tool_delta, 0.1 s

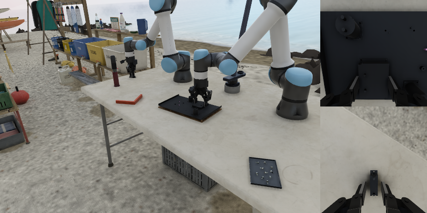R -270 555 1922, 0 100 0, 37 0 93, 33. L 199 550 1239, 1 100 0, -73 0 69, 58. Camera 590, -2 41 91, 100 6 0

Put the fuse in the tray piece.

R500500505500500501477 L500500500500500500490
